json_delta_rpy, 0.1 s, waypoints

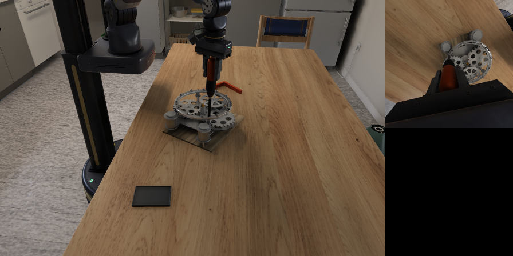R 478 -355 1035, -2 0 -100, -87 50 1, 33. Base. Camera 514 -1245 1439, -9 81 -57, 99 12 1

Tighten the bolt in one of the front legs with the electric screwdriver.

{"arm": {"position": {"x": -0.3, "y": -0.1, "z": -4.8}, "rotation": {"roll": -0.2, "pitch": -0.9, "yaw": -0.1}, "grip": 0.00}, "base": {"forward": 0.1, "left": 0.6, "turn_left": 0.0}}
